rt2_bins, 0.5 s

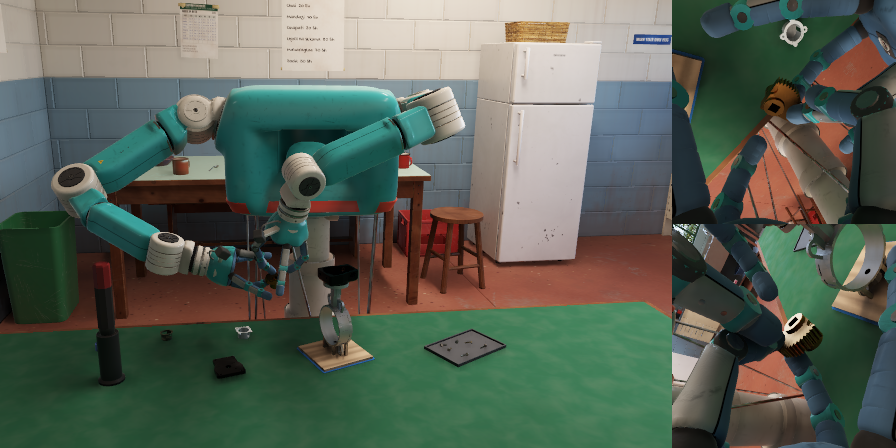R 342 -101 150, -7 96 -26, -16 -26 -95, 5, tips 0 -9 123, 83 0 118, 0 10 123, -83 0 118. L 361 -85 177, -30 -25 -92, 13 -97 22, 43, tips 0 28 123, 93 0 112, 0 -28 123, -93 0 111. Base. Camera 1522 -62 587, -96 8 -27, 8 100 1

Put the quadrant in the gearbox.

0 128 128 128 128 128 128 255 128 128 128 128 128 128 128 128 128 128 128 128 127 126 114 122 141 128 168 128 128 128 128 128 128 128 128 128 128 128 128 128 128 128
